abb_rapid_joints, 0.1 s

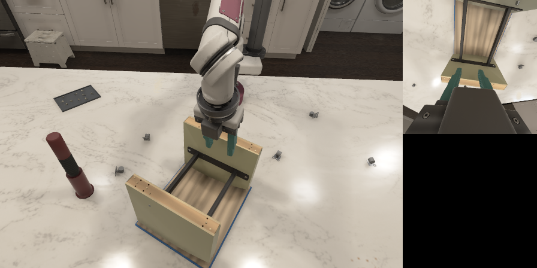R joints 8 42 66 -28 104 -16, 442 -44 205, -21 12 -97, -44 -90 -1, 40. Camera 796 -96 610, -69 2 -72, -1 100 4
MoveAbsJ [8.3,41.6,65.6,-27.6,103.6,-15.7], vmax, fine, tool0;
g_MoveTo 40.0;

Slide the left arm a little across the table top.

MoveAbsJ [10.5,45.6,68.2,-24.4,96.3,-12.1], vmax, fine, tool0;
